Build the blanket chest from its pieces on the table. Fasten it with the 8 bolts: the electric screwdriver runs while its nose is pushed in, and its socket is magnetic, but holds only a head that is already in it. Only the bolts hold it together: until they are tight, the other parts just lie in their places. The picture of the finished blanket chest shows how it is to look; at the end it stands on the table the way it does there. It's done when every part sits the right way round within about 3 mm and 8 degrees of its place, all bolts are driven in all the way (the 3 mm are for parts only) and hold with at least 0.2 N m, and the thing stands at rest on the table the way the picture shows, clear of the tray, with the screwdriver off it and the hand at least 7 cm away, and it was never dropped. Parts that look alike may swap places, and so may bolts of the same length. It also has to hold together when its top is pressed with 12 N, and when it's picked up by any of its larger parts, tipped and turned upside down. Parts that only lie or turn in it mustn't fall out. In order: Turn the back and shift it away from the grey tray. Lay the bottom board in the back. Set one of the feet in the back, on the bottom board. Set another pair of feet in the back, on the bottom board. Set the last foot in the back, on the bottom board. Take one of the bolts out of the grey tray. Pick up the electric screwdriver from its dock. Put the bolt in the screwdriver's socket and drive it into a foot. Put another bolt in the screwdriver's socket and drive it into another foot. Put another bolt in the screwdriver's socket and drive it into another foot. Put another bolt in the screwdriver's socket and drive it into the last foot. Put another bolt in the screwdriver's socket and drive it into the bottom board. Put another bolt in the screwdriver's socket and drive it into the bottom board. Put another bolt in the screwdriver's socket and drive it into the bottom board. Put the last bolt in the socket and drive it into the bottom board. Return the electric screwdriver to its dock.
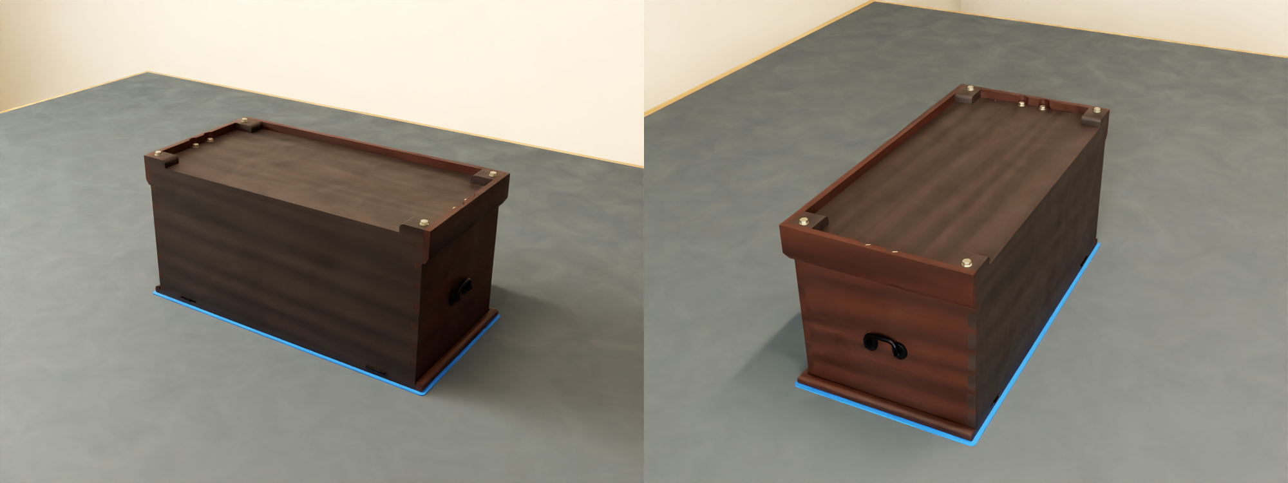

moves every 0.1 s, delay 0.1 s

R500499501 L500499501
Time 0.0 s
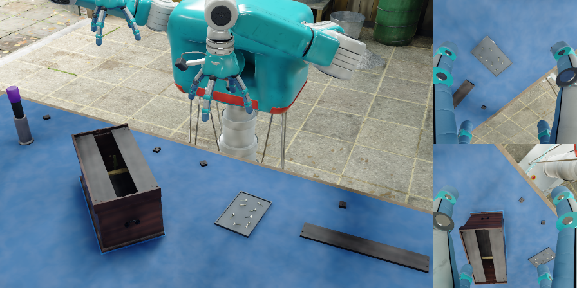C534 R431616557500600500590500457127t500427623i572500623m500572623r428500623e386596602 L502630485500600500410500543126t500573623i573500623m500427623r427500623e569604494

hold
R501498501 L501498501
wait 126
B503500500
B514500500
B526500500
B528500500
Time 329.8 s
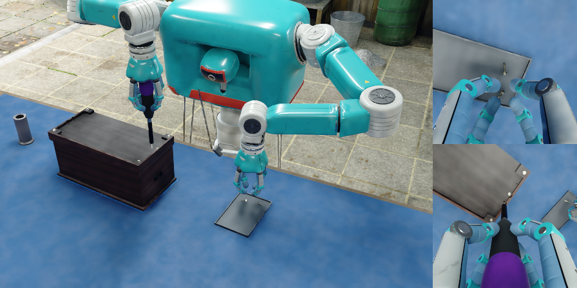C534 R459637495501600500576499435023t500482622i518500622m500518622r483500622e416595552 L523697488500600500446500584020t500517623i516500623m500484623r483500623e595634484

Rt499524485i469495479m497468477r535495474
Rt499524485i469495479m497468477r535495474
Rt499524485i469495479m497468477r534495474
Rt499524485i469495479m497468477r534495474
Rt499524485i469495479m497468477r534495474
Rt499524485i469495479m497468477r535495474
Rt499524485i469495479m497468477r535495474
Rt499524485i469495479m497468477r534495474
Rt499524485i469495479m497468477r534495474
Rt499524485i469495479m497468477r534495474
Rt499524485i469495479m497468477r535495474
Rt499524485i469495479m497468477r535495474
Rt499524485i469495479m497468477r534495474
Rt499524485i469495479m497468477r534495474
Rt499524485i469495479m497468477r534495474
Rt499524485i469495479m497468477r535495474
Rt499524485i469495479m497468477r535495474
Rt499524485i469495479m497468477r534495474
Rt499524485i469495479m497468477r534495474
Rt499524485i469495479m497468477r534495474
Rt499524485i469495479m497468477r535495474
Rt499524485i469495479m497468477r535495474
Rt499524485i469495479m497468477r534495474
Rt499524485i469495479m497468477r534495474
Rt499524485i469495479m497468477r534495474
Rt499524485i469495479m497468477r535495474
Rt499524485i469495479m497468477r535495474
Rt499524485i469495479m497468477r534495474
Rt499524485i469495479m497468477r534495474
Rt499524485i469495479m497468477r534495474
Rt499524485i469495479m497468477r535495474
Rt499524485i469495479m497468477r535496474
Rt499524485i469495479m497468477r534495474
Rt499524485i469495479m497468477r534495474
Rt499524485i469495479m497468477r534496474
Rt499524485i469495479m497468477r535496474
Rt499524485i469495479m497468477r535496474
Rt499524485i469495479m497468477r534496474
Rt499524485i469495479m497468477r534496474
Rt499524485i469495479m497468477r534496474
Rt499524485i469495479m497468477r535496474
Rt499524485i469495479m497468477r535496474
Rt499524485i469495479m497468476r534496474
Rt499524485i469495479m497468476r534496474
Rt499524485i469495479m497468476r534496474
Rt499524485i469495479m497468477r535496474
Rt499524485i469495479m497468477r535496474
Rt499524485i469495479m497467477r534496474
Rt499524485i469495479m497467476r534496474 L500500501
R501502501t499524485i469495479m497467476r534496474 L496506501500499500500
R501506501t499524485i469495479m497467476r535496474 L493512502500498500500
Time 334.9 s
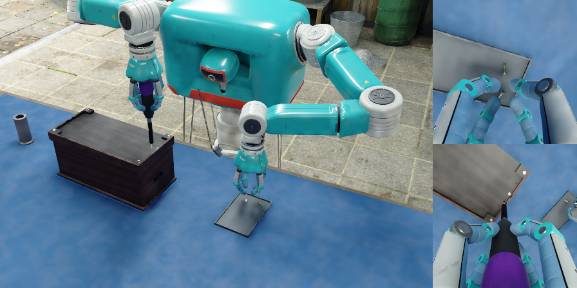C534 R459637495501600500576499435023t500482622i518500622m500518622r483500622e416595552 L522697488500600500446500584020t500517623i516500623m500484623r483500623e595635484

R500507501t499524485i469495479m497467476r535496474 L493517502500498500500
R500505501t499524485i469495479m497467476r535496474 L495518501499498500500
R501503501t499524485i469495479m497467476r534496474 L498513501
R501502501t499524485i469495479m497467476r534496474 L500507501
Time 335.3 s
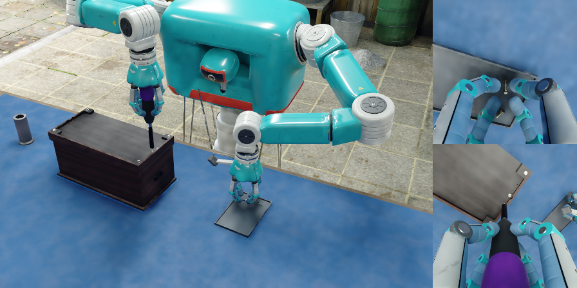C534 R459641495501600500576499435023t500482622i518500622m500518622r483500622e415597552 L520705489500600500443500582020t500517623i516500623m500484623r483500623e591640484

R501501501t499524485i469495479m497467476r534496474 L501503501500500500500
R500501501t499523485i469495479m497467476r534496474
R500502500t499523485i469495479m497467476r534496474
Rt499523485i469495479m497467476r534496474 Li501500500m500499500
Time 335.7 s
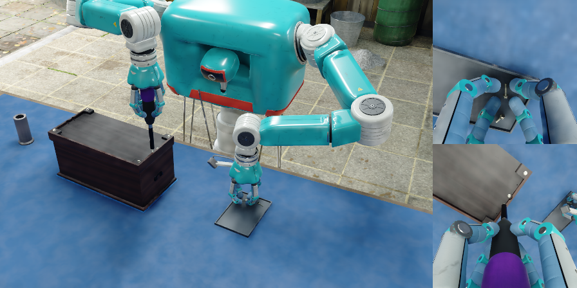C534 R459642495501600499576498435023t500482622i518500622m500518622r483500622e415598552 L520706489500600500443500582020t500517623i516500623m500484623r484500623e591640484

Rt499523485i469495479m497467476r534496475
Ri469495479m497467476r534496475
Rt499523486i469495480m497467477r534496475 L500500501
Rt499523486i469495480m497467477r534496475 Lt500500501i501500501r499500501
Rt499523486i469495480m497467477r534496475
Ri469495479m497467476r534496474
Rt499523485i469495479m497467476r534496474
Ri469495479m497467476r534496474 Lr498500501
Ri469495479m497467476r534496474
Rt499523486i469495479m497467476r534496475 Lt500502500
Rt499523486i469495479m497467476r534496475
Rt499523486i469495479m497467476r534496475
Ri469495479m497467476r534496474 Lt500501501i502500501
Ri469495479m497467476r534496474
Rt499523486i469495479m497467476r534496475
Rt499523486i469495479m497467476r534496475
Rt499523486i469495479m497467476r534496475 Lr498500500
Ri469495479m497467476r534496474
Ri469495479m497467476r534496474 Lt500501500
Rt499523486i469495479m497467476r534496475 Li502500500
R500500501t499523486i469495479m497467476r534496475 Lt500495500i495500500m500504500r505500500
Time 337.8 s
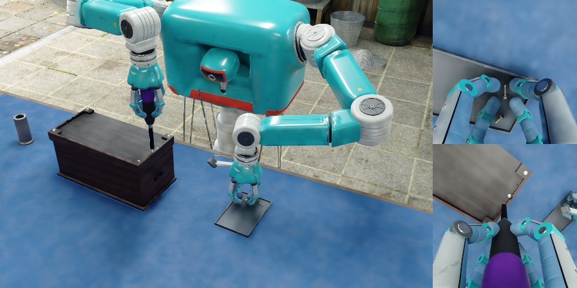C534 R460642495501600499576498435023t500482622i518500622m500518622r483500622e415598552 L519706489500600500443500582020t500517623i517500623m500483623r482500623e591641484

R500497501t499523486i469495479m497467476r534496475 L501499501
R500495501i469495479m497467476r534496474 Lm500505500
R500496500t499524484i469495479m497467476r534496474 L501499500t500494500i494500500m500505500r505500500
Rt499524484i469495479m497467476r534496474 Lt500495500i495500500m500505500r505500500
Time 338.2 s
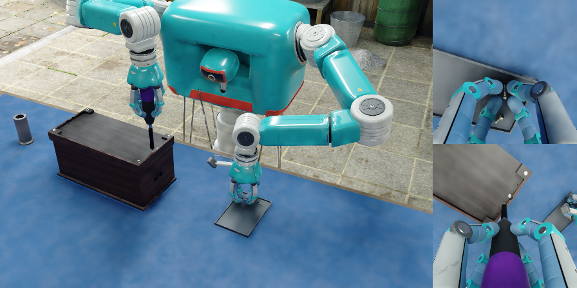C534 R459641495501600500576499435023t500482622i518500622m500518622r483500622e415598552 L519706489500600500443500582011t500511623i512500623m500488623r487500623e591640484

R500498501t499524484i469495479m497467476r534496474 Lt500495500i495500500m500505500r505500500
R500500500t499524485i469495479m497467476r534496474 Lt500494500i494500500m500505500r506500500
R500501500t499524485i469495479m497467476r534496474 Lt500495500i494500500m500500499r501500500
R501501501t499523485i469495479m497467476r534496475 Lt500497498i494500497m500506497r506500497
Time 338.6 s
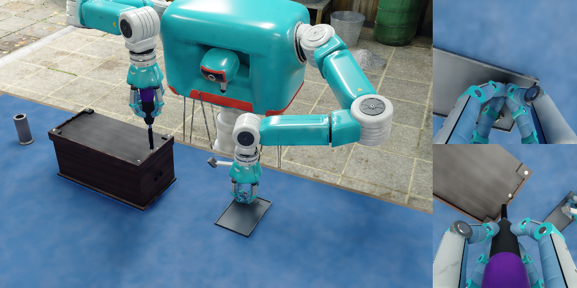C534 R459641495501600499576499435023t500482622i518500622m500518622r483500622e415598552 L520705489500600500443500582002t500506624i507500624m500490624r490500624e591640484

R501502501t499523485i469495479m497467476r534496475 Lt500495496i491500494m500510494r510500494
Rt499523485i469495479m497467476r534496475 L501499500t500494496i491500494m500512495r512500494
Rt499523486i469495479m497467476r534496475 L503499499t500493497i490500495
Rt499523486i469495479m497467476r534496475 L505499498t500496498i493500497m500508497r506500497
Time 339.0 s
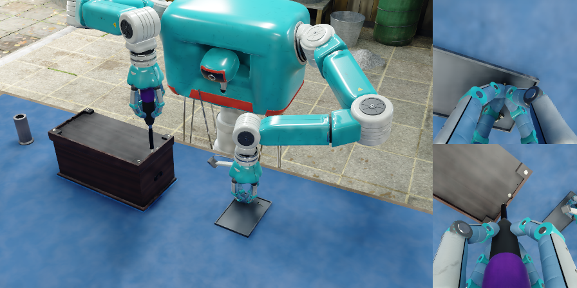C534 R459642495501600499576498435023t500482622i518500622m500518622r483500622e415598552 L520705489500600500443500582000t500504623i505500623m500494622r494500622e591640484

Rt499523486i469495479m497467476r534496475 L506499498t500499500i498500500m500500499r500500499
Rt499523486i469495479m497467476r534496475 L505500498t500502500i502500500m500495501r496500501
Rt499523486i469495479m497467476r534496475 Lt500503500i503500500m500494501r495500501
Rt499523486i469495479m497467476r534496475 L501499500t500511500i511500500m500488501r489500501
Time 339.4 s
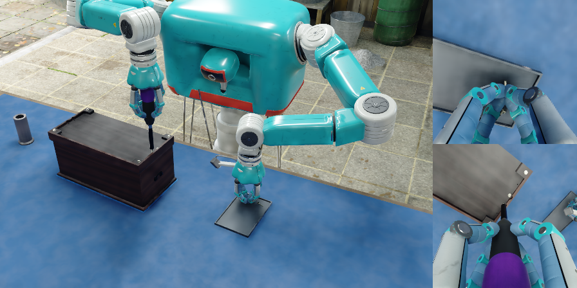C534 R459642495501600499576499435023t500482622i518500622m500518622r483500622e415598552 L522705488500600500443500582000t500505623i506500623m500493622r493500622e593640484

Rt499523486i469495479m497467476r534496475 L501497500t500515500i516500500m500488501r487500501
Rt499523486i469495479m497467476r534496475 L500493500i512500500m500492501r491500501
Rt499523486i469496479m497467476r534496475 L500488500t500506500i507500500m500496500
Rt499523486i469496479m497467476r534496475 L500483500t500501500i502500500r499500500
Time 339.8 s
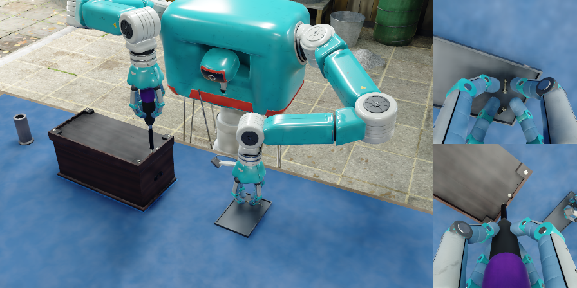C534 R459642495501600499576499435023t500482622i518500622m500518622r483500622e415598552 L522703488500600500443500582024t500520623i519500623m500482623r481500623e593639484

Rt499523486i469496479m497467476r534496475 L500479501
Rt499523486i469496479m497467476r534496475 L499478501t500499500
Rt499523486i469496479m497467476r534496475 L499486501
Rt499523486i469496479m497467476r534496475 L500494500
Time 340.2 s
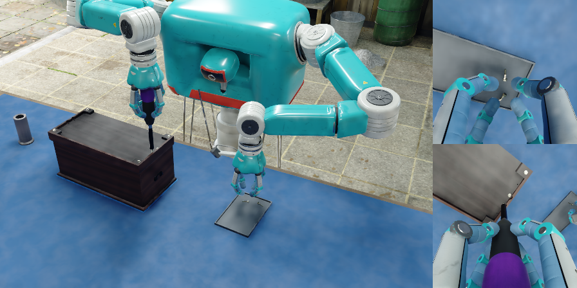C534 R459642495501600499576499435023t500482622i518500622m500518622r483500622e415598552 L521696488500600500443500582024t500519623i519500623m500482623r481500623e593635483

Rt499523486i469496479m497467476r534496475
Rt499523486i469496479m497467476r534496475
Rt499523486i469496479m497467476r534496475
Rt499523486i469496479m497467476r534496475
Rt499523486i469496479m497467476r534496475
Rt499523486i469496479m497467476r534496475
Rt499523486i469496479m497467476r534496475
Rt499523486i469496479m497467476r534496475
Rt499523486i469496479m497467476r534496475
Rt499523486i469496479m497467476r534496475
Rt499523486i469496479m497467476r534496475
Rt499523486i469496479m497467476r534496475
Rt499523486i469496479m497467476r534496475
Rt499523486i469496479m497467476r534496475
Rt499523486i469496479m497467476r534496475
Rt499523486i469496479m497467476r534496475
Rt499523486i469496479m497467476r534496475
Rt499523486i469496479m497467476r534496475
Rt499523486i469496479m497467476r534496475
Rt499523486i469496479m497467476r534496475
Rt499523486i469496479m497467476r534496475
Rt499523486i469496479m497467476r534496475
Rt499523486i469496479m497467476r534496475
Rt499523486i469496479m497467476r534496475
Rt499523486i469496479m497467476r534496475
Rt499523486i469496479m497467476r534496475
Rt499523486i469496479m497467476r534496475
Rt499523486i469496479m497467476r534496475
Rt499523486i469496479m497467476r534496475
Rt499523486i469496479m497467476r534496475
Rt499523486i469496479m497467476r534496475
Rt499523486i469496479m497467476r534496475
Rt499523486i469496478m497467476r534496475
Rt499523486i469496478m497467476r534496475
Rt499523486i469496478m497467476r534496475
Rt499523486i469496479m497467476r534496475
Rt499523486i469496479m497467476r534496475
Rt499523486i469496478m497467476r534496475
Rt499523486i469496478m497467476r534496475
Rt499523486i469496478m497467476r534496475
Rt499523486i469496478m497467475r534496475
Rt499523486i469496478m497467475r534496475
Rt499523486i469496478m497467475r534496475
Rt499523486i469496478m497467475r534496475
R500499501t499523486i469496478m497467475r534496475 L497503502500501500500
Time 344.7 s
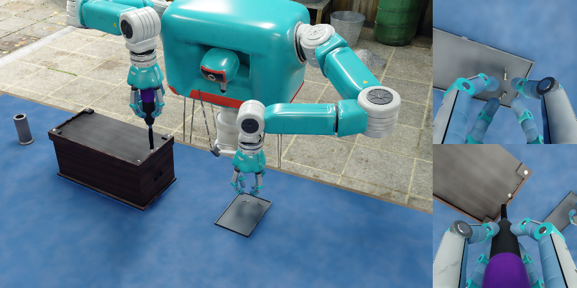C534 R459642495501600499576499435023t500482622i518500622m500518622r483500622e415598552 L521696488500600500443500582024t500519623i519500623m500482623r481500623e593635483

R500496501t499523486i469496478m497467475r534496475 L493510503500502500500
R500496501t499523486i469496478m497467476r534496475 L491516503500502500500
R501496501t499524485i469496479m497467476r534496475 L492519503500502500500
R501497501i469496479m497467476r534496475 L495516503
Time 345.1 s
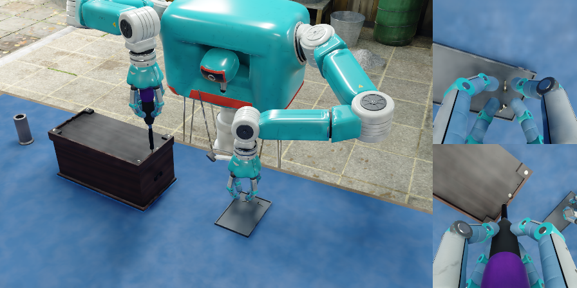C534 R459641495501600500576499435023t500482622i518500622m500518622r483500622e415598552 L518702488501600500445500584024t500519623i519500623m500482623r481500623e591638483

R501499501t499524485i469496479m497467476r534496475e500497501 L499511502
R501501501t499524485i469496479m497467476r534496475 L500505501
R501501501t499524485i469496479m497467476r534496475 L501503500
R500501501t499524485i469496478m497467475r534496474
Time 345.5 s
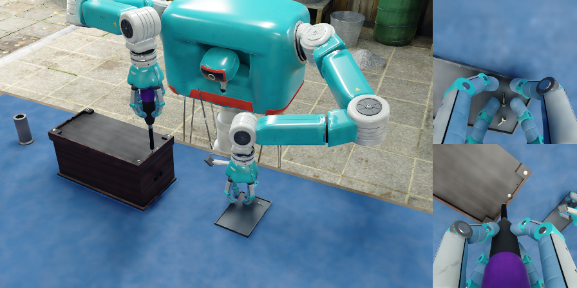C534 R460642495501600500576499435023t500482622i518500622m500518622r483500622e415597552 L517705489500600500446500584022t500517622i519500623m500482623r481500623e589641483

R500499500t499524485i469496478m497467476r534496475 Lt500502502
Rt499524485i469496478m497467476r534496475 Lt500503502
Rt499524485i469496478m497467476r534496475
Rt499524485i469496478m497467476r534496475 Lt500504502
Rt499524485i469496478m497467476r534496475
Rt499524485i469496478m497467476r534496475
Rt499524485i469496478m497467476r534496475 Lt500499502i496500500m500503500r504500500
R500499501t499524485i469496478m497467476r534496475 Lt500498501m500504500r505500500
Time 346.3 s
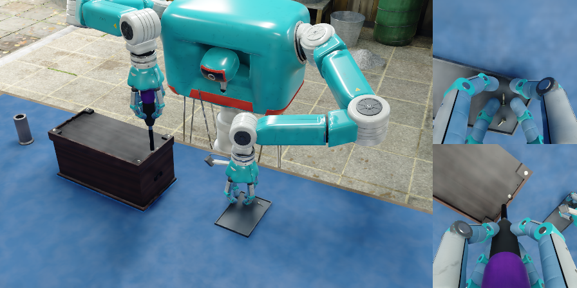C534 R460643495501600500576499435023t500482622i518500622m500518622r483500622e415598552 L517705489500600501446499584022t500517622i519500623m500482623r481500623e589641483

R500501500t499524485i469496478m497467476r534496475 L501502499t500497501i495500500r505500500
R500503500t499524485i469496479m497467476r534496475 L502502498t500496500i495500500m500504500r505500500
R501504500t499524485i469496479m497467476r534496475 L502501498t500496500i495500500m500504500r505500500
R501504500t499523485i469496478m497467475r534496475 Lt500496501i495500500m500504500r505500500
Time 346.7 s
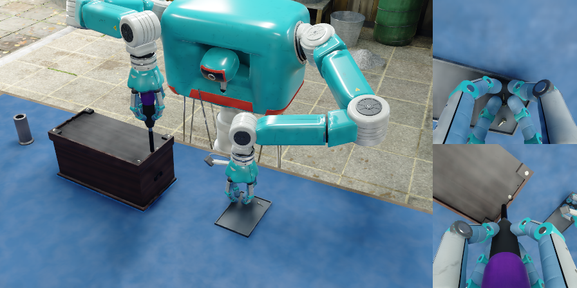C534 R459644495501600499576499435023t500482622i518500622m500518622r483500622e414598552 L517705489500600501446499584014t500513623i514500623m500486623r487500623e589641483

R500505501i469496478m497467475r534496475 Lt500496500i495500500m500505500r506500500
R500505501t499523486i469496479m497467476r534496476 Lt500496500i495500500m500505500r506500500
R500505501t499523486i469496478m497467476r533496476 Lt500495500i495500500m500505500r506500500
Rt499523486i469496479m497467476r533496476 Lt500495500i494500500m500505500r506500500
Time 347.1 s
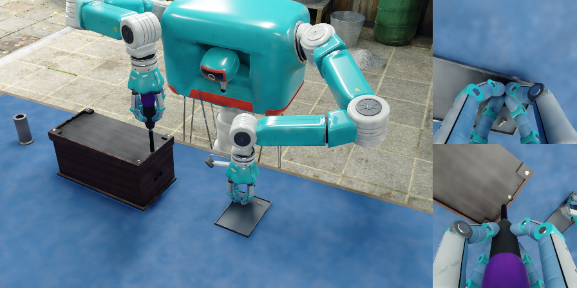C534 R460645495501600499576498435023t500482622i518500622m500518622r483500622e414599552 L518706489500600500446500584005t500509623i509500623m500491623r492500624e589641483

Rt499523486i469496479m497467476r534496476 Lt500495500m500506500r505500499
Rt499523486i469496478m497467475r534496475 Lt500497498i496500498m500504498r505500497
Rt499523486i469496478m497467475r534496475 Lt500491495i488500493m500512493r513500492
Rt499523486i469496479m497467476r533496476 L500499500t500485491i480500487m500519488r520500487
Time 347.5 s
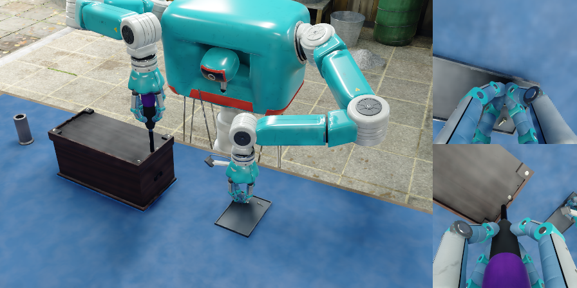C534 R460645495501600499576498435023t500482622i518500622m500518622r483500622e414599552 L517705489500600500446500584002t500508624i507500625m500493624r494500624e589641483

R500504501t499523486i469496479m497467476r533496476 L500497501t500482489i475500483m500523484r526500484
Rt499523486i469496479m497467476r533496476 L500494501r526500486
R500504500t499523486i469496479m497467476r534496476 L500490500
Rt499523486i469496478m497467475r534496475 L500484500r525500485
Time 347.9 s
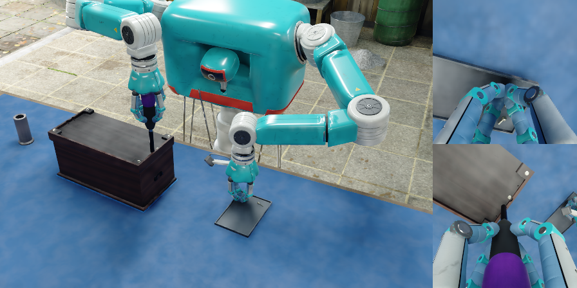C534 R460645495501600499576498435023t500482622i518500622m500518622r483500622e414599552 L517704489500600500446500584000t500507624i506500624m500493624r497500625e589640483

R500504501t499523486i469496479m497467476r534496476 L501479500m500523484r525500484
Rt499523486i469496479m497467476r533496476 L501478501r525500483
Rt499523486i469496478m497467475r533496476 L500480501
Rt499523486i469496478m497467476r533496476 L500487500
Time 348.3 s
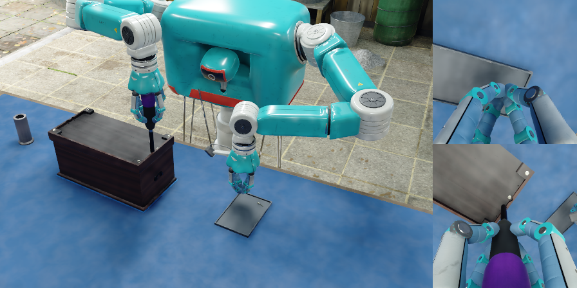C534 R460645495501600499576498435023t500482622i518500622m500518622r483500622e414599552 L518695489500600500446500584000t500507624i506500624m500493624r497500625e589635482

R500504500t499523486i469496478m497467475r534496475 L500494500
R500504501t499523486i469496479m497467476r534496476
R500504501t499523486i469496479m497467476r533496476
Rt499523486i469496478m497467475r533496476
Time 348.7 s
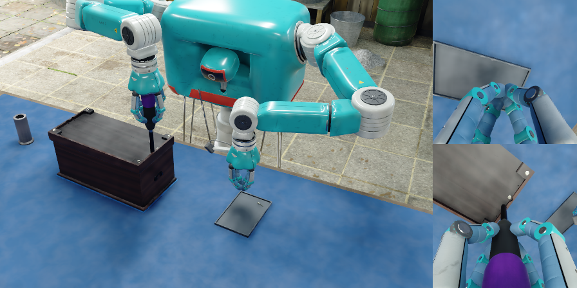C534 R460645495501600499576498435023t500482622i518500622m500518622r483500622e414599552 L518694489500600500446500584000t500507624i506500624m500493624r497500625e589635482

Rt499523486i469496479m497467476r533496476
R500504501t499523486i469496479m497467476r534496476
Rt499523486i469496479m497467476r534496476
R500504501t499523486i469496479m497467476r533496476
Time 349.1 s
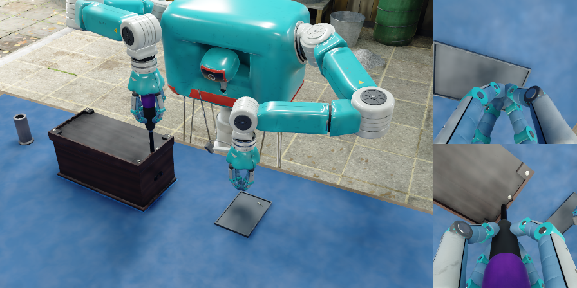C534 R460646495501600499576498435023t500482622i518500622m500518622r483500622e414599552 L518694489500600500446500584000t500507624i506500624m500493624r497500625e589635482

Rt499523486i469496478m497467475r533496476
Rt499523486i469496479m497467476r533496476
R500505501t499523486i469496479m497467476r534496476
Rt499523486i469496479m497467476r534496476
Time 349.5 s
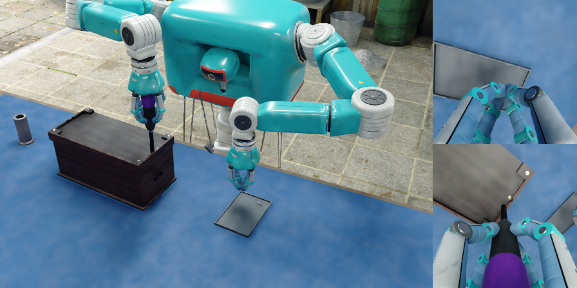C534 R460646495501600499576498435023t500482622i518500622m500518622r483500622e414599552 L518694489500600500446500584000t500507624i506500624m500493624r497500625e589635482

Rt499523486i469496478m497467475r533496476
Rt499523486i469496478m497467475r533496476
Rt499523486i469496478m497467475r533496476
Rt499523486i469496479m497467476r533496476
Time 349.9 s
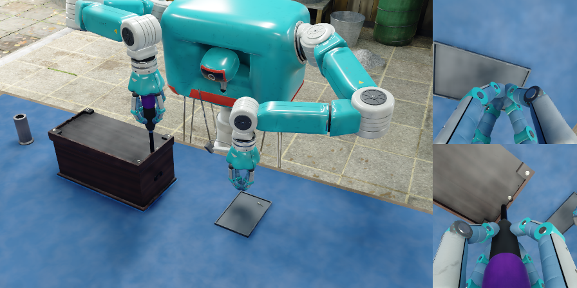C534 R460646495501600499576498435023t500482622i518500622m500518622r483500622e414599552 L518694489500600500446500584000t500507624i506500624m500493624r497500625e589635482

Rt499523486i469496479m496467476r533496476
Rt499523486i469496479m496467476r534496476
Rt499523486i469496479m496467476r534496476
Rt499523486i469496479m496467476r533496476
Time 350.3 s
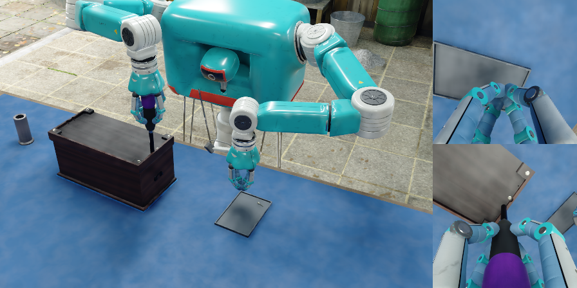C534 R460646495501600499576498435023t500482622i518500622m500518622r483500622e414600552 L518694489500600500446500584000t500507624i506500624m500493624r497500625e589635482

Rt499523486i469496478m496467475r533496476
Rt499523486i469496479m496467476r533496476
Rt499523486i469496479m496467476r534496476
Rt499523486i469496479m496467476r533496477
